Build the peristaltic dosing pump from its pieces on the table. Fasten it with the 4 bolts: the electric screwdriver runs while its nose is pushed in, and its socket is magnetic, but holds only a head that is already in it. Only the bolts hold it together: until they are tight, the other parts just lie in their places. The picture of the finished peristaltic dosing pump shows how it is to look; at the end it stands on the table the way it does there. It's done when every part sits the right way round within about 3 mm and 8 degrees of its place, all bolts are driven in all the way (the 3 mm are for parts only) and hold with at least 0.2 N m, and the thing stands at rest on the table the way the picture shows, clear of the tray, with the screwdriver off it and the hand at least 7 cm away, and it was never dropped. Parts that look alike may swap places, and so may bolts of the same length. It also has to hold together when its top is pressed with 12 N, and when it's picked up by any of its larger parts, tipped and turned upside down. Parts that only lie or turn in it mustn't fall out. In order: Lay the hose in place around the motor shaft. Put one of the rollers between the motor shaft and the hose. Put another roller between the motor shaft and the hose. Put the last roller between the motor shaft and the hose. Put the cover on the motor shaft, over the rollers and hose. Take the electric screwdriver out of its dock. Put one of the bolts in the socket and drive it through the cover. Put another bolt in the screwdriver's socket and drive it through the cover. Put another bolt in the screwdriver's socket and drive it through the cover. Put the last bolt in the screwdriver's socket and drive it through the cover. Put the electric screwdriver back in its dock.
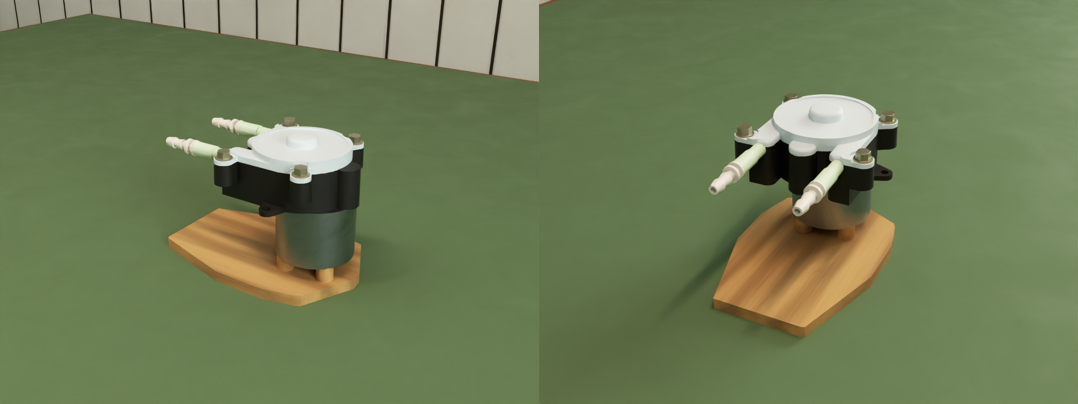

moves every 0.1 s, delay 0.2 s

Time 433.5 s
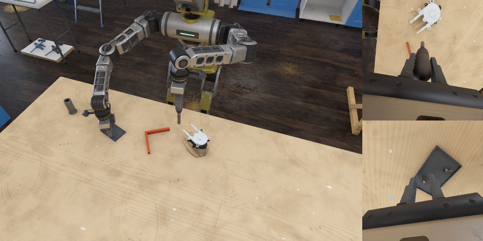C550 R410750431500600500484500599032e412680502 L499683418498600499483499401032e564641449

hold
hold
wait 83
R500500500500500500496
R502502500
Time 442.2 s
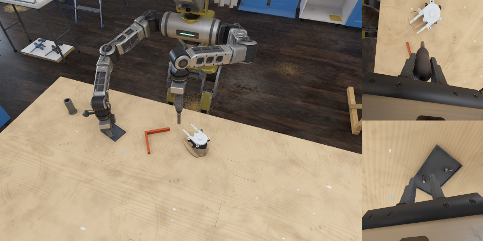C550 R410750431500600500484500599030e412680502 L499683418498600499483499401032e564641449

R505504501500501500492
R508507501
R508509501
R506508501
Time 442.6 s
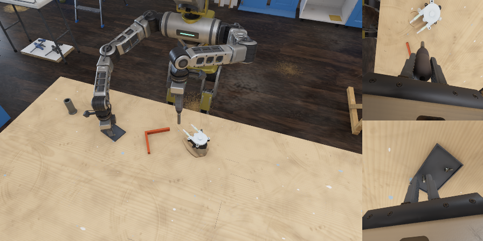C550 R411751431500600500484500599018e412680502 L499683418498600499483499401032e564641449

R503506501
R501503501
R500502501500500500503
hold
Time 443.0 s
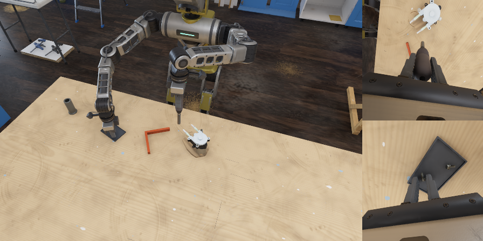C550 R413754431500600500484500599018e413682502 L499683418498600499483499401032e564641449

R500500500500500500496
R500500500500500500488
hold
hold
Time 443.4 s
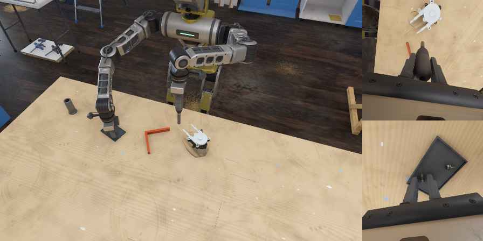C550 R413755432500600500484500599021e412682502 L499683418498600499483499401032e564641449

R501500501
R501500502
R502500504
R504500505e493496504
R503500505 Le500499501
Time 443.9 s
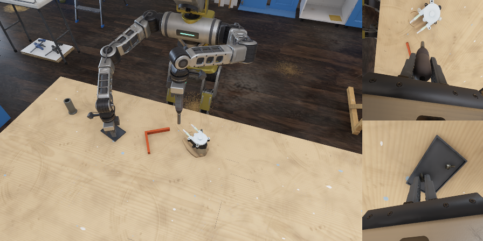C550 R414755432500600500485500599011e412682503 L499683418498600499483499401032e564641449

R501500503500500500506
R501500501
hold
hold
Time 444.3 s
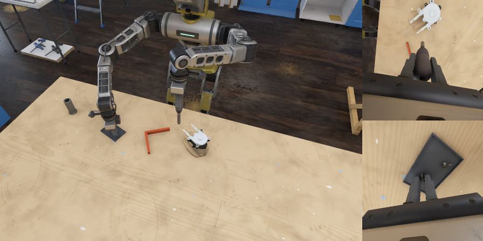C550 R415754434500600500484500599017e410680503 L499682418498600499483499401032e564641449

R500498500
R500495500
R498492500
R494491499
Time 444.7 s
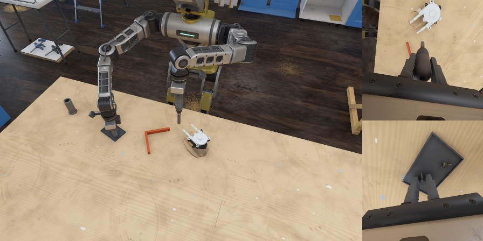C550 R415754434500600500484500599017e410680504 L499683418498600499483499401032e564641449

R491492499500500500511
R492495499
R494497499
hold
